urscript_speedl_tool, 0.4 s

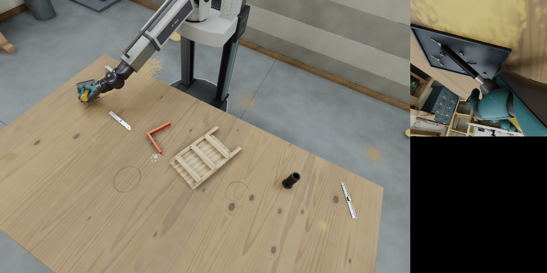R -610 875 808, -98 -21 -1, -19 94 -29, 0, tips 36 64 102, 19 32 74, 5 28 74, -9 26 68, -20 27 68. Base. Camera 943, 6 84 54, 100 -7 0

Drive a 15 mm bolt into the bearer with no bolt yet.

speedl(in_tool([0.003, 0.007, -0.002, 0.00, 0.00, 0.00]), a=5)
rq_move(255)
set_thumb([0.000, 0.000, 0.000])
set_index([-0.004, 0.000, 0.000])
set_middle([0.000, 0.000, 0.000])
set_ring([0.000, 0.000, 0.000])
set_little([0.000, 0.000, 0.000])
set_base([0.000, 0.000, 0.000])
